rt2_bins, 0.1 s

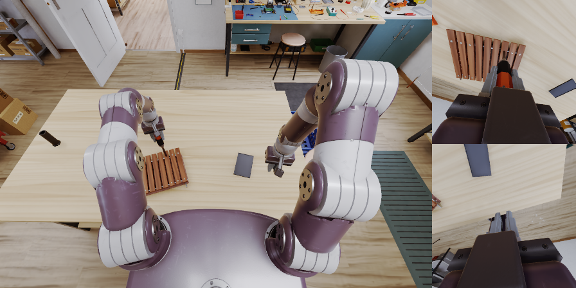R 351 -221 1054, -1 1 -100, -11 -99 -1, 12. L 543 304 978, -2 0 -100, 34 -94 -1, 31. Base. Camera 14 2 1731, 55 1 -83, 2 -100 0

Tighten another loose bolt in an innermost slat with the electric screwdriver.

0 128 128 128 128 128 128 223 128 128 127 128 128 128 255 128 128 128
